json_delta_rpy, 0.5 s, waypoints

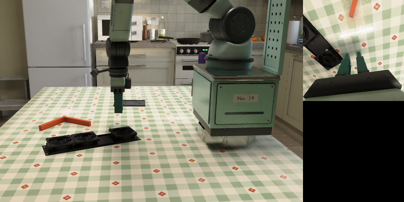R 371 -123 73, 0 0 -100, -6 -100 0, 22. Camera 362 1009 400, -10 -96 -25, -100 10 1

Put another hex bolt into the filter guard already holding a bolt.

{"arm": {"position": {"x": -25.6, "y": -104.0, "z": 4.7}, "rotation": {"roll": 0.0, "pitch": 0.0, "yaw": 53.4}}}
